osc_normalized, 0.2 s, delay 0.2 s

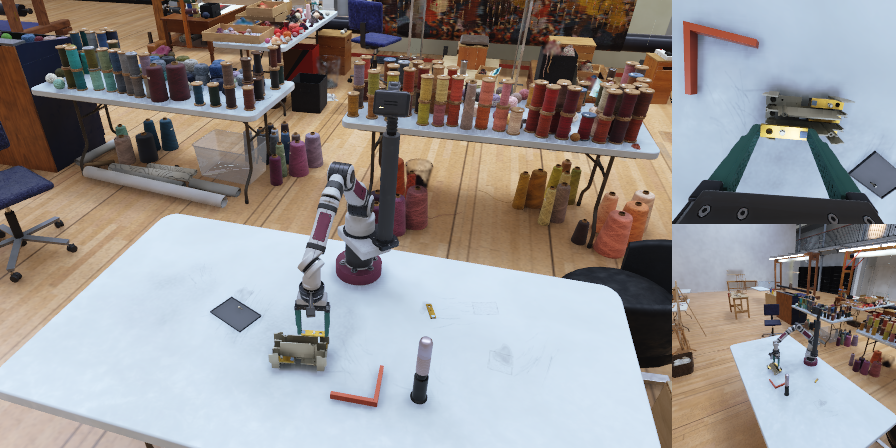R 334 300 117, 0 -2 -100, 83 -56 1, 67. Camera 774 1251 1174, -40 -73 -55, -88 48 0

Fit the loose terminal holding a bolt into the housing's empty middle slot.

[0.000, 0.001, -0.006, 0.000, 0.000, 0.000, -0.44]
